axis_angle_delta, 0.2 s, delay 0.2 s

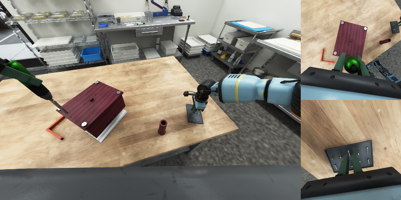R 546 -293 789, 0 1 -100, 99 -13 0, 13. L 411 344 1165, 37 -21 -91, -50 -86 0, 32. Base. Camera 171 -1 1350, 64 -1 -77, -1 -100 0

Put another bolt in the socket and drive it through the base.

right position: 0.0 0.0 0.0
left position: -0.1 0.1 -0.3; gripper: 0.0
base: 0.0 0.0 0.0
